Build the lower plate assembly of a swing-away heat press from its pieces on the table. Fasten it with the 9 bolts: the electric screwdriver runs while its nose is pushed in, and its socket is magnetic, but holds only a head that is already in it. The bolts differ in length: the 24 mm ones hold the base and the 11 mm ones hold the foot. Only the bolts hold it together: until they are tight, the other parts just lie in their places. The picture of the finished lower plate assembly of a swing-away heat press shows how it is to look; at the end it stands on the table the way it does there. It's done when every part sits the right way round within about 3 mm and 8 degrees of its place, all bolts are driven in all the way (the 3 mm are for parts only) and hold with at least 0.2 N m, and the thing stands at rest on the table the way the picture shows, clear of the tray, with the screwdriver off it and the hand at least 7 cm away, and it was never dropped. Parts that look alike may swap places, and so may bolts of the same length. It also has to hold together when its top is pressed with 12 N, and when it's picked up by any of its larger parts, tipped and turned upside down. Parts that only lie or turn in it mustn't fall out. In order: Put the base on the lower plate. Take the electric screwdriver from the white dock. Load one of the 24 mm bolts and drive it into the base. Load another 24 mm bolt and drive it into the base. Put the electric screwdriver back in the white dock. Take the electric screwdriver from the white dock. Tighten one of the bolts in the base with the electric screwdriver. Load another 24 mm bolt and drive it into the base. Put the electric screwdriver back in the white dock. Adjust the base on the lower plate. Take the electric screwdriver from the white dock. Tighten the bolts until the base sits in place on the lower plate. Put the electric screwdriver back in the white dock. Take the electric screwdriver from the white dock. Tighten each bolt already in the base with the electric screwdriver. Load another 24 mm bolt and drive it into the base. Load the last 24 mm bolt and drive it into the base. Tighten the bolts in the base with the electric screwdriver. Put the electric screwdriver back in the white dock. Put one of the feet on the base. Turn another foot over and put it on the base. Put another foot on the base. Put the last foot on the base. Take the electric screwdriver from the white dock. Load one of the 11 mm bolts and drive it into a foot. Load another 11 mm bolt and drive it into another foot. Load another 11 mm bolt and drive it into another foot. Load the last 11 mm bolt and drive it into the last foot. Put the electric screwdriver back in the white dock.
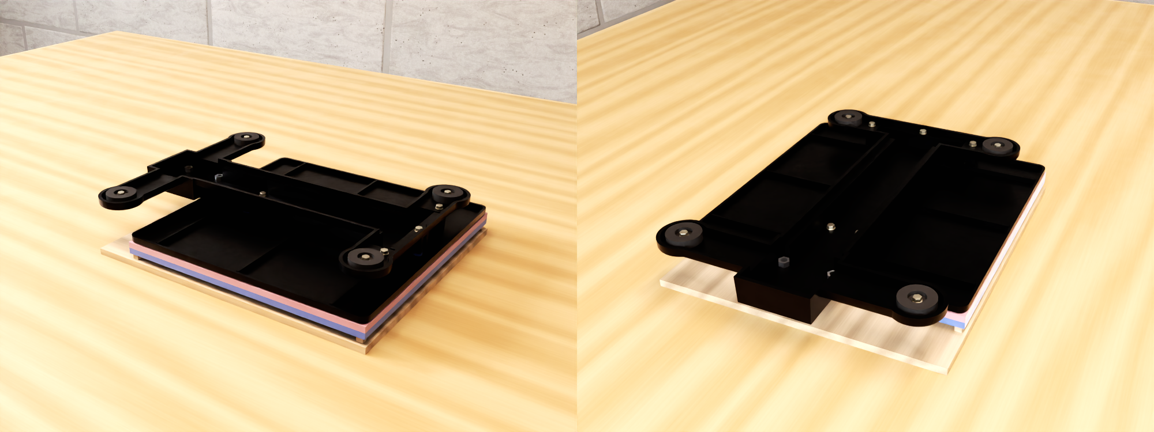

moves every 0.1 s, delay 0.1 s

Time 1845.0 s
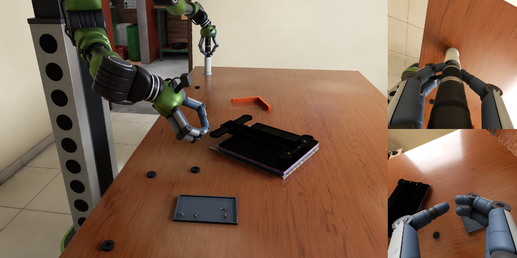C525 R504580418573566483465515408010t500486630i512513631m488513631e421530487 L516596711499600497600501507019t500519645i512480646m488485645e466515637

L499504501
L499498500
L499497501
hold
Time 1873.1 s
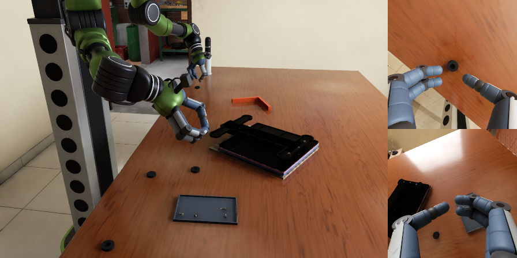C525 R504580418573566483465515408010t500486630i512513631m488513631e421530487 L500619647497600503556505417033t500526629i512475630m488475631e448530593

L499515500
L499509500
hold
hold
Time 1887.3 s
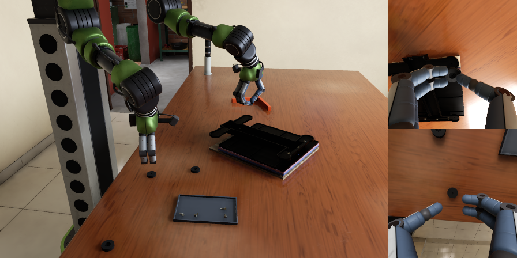C525 R465614447501600495507495400033t500474630i512525631m488524631e413529494 L545604522497600497582504557014t500516629i512484630m488485630e470524568

L500507500
hold
hold
hold
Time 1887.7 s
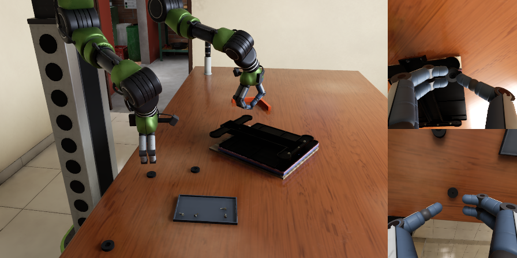C525 R465614447501600495507495400033t500474630i512525631m488524631e413529494 L545606521496600498583504556014t500516629i512484630m488485630e471524567

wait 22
Lm500503499
hold
hold
hold
hold
hold
hold
hold
hold
hold
hold
hold
hold
hold
L499501501
L498503501
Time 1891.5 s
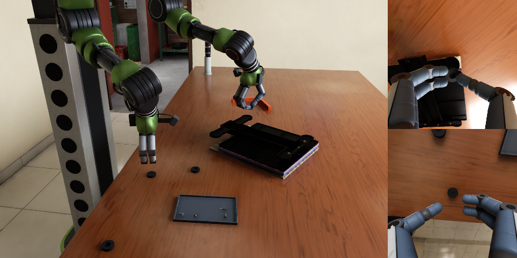C525 R465614447501600495507495400033t500474630i512525631m488524631e413529494 L545606521497600498583504556014t500516629i512484630m488485631e471524567

L498505501
L497506500
L497507500
L497507501
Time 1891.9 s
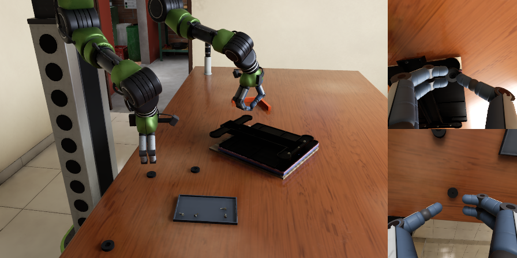C525 R465614447501600495507495400033t500474630i512525631m488524631e413529494 L545608521497600498583504556014t500516629i512484630m488485631e471524567

L498507501
L498507501
L498508501
L497508500
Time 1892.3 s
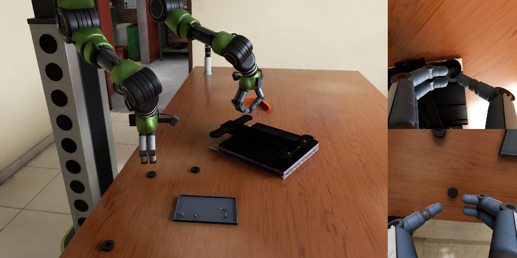C525 R465614447501600495507495400033t500474630i512525631m488524631e413529494 L545610521497600498583504556014t500516629i512484630m488485631e471523566

L497507500
L497507501
L498506501
L499505501
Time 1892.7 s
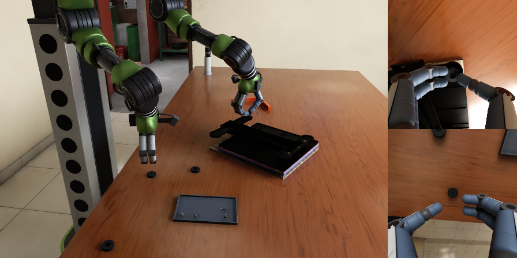C525 R465614447501600495507495400033t500474630i512525631m488524631e413529494 L544613521497600498583504556014t500516629i512484630m488485631e472523566

L499504501
L499503501
L499502501
L499502501
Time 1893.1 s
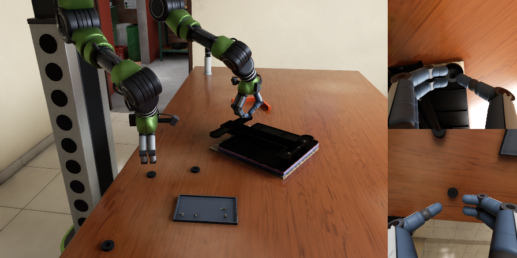C525 R465614447501600495507495400033t500474630i512525631m488524631e413529494 L544614521497600498583504556014t500516629i512484630m488485631e472523565

L499502501
L500502501
L499499501
Lm500504498
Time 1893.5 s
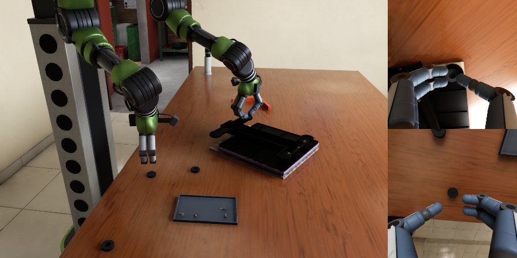C525 R465614447501600495507495400033t500474630i512525631m488524631e413529494 L544615521497600498583504556014t500515628i512484630m488485631e472523565

hold
hold
hold
hold
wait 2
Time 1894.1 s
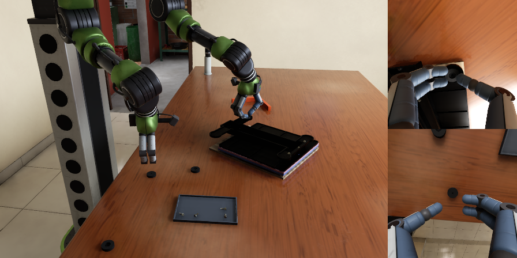C525 R465614447501600495507495400033t500474630i512525631m488524631e413529494 L544614521497600498583504556014t500515628i512484630m488485631e472523565

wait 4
Lt500498499i500502499m500502499
L500499500t500500499i500501500m500501500
Lt500502500i500498500m500498500
hold
hold
hold
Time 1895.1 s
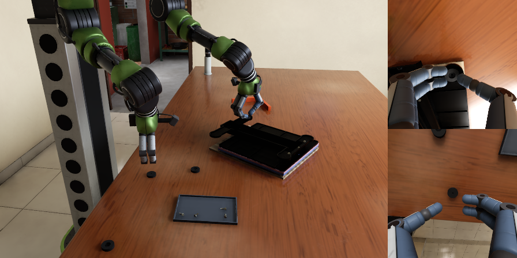C525 R465614447501600495507495400033t500474630i512525631m488524631e413529494 L544614521497600498583504556017t500517628i512482631m488484631e472523565

L499499501t500502500i500498500m500497500
Lm500497500
L499498501m500497500
hold
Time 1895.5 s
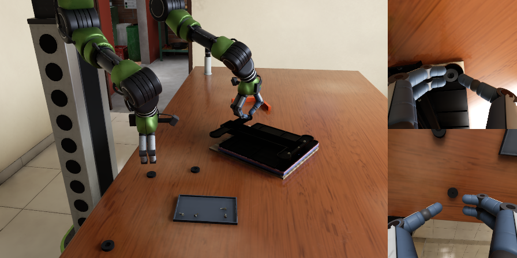C525 R465614447501600495507495400033t500474630i512525631m488524631e413529494 L544614521497600498583504556021t500519628i512481631m488481631e472523565

Lt500503501i500498500m500495500
L499498501
L499496501t500505501i500496500m500493499
L499493501
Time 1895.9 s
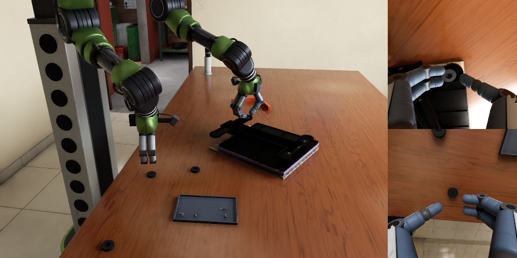C525 R465614447501600495507495400033t500474630i512525631m488524631e413529494 L544614521497600498583504556027t500522629i512478631m488476631e472523566

L499488501t500504500i500496500m500495499
L500483501i500498500
L500479501t500502500
L500477500
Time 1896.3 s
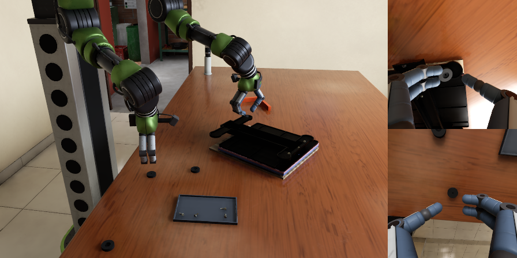C525 R465614447501600495507495400033t500474630i512525631m488524631e413529494 L544610521497600498583504556035t500526629i512475631m488472630e471524567

L500480500m500501501
Lm500502501
L499493501
L499497501m500503500
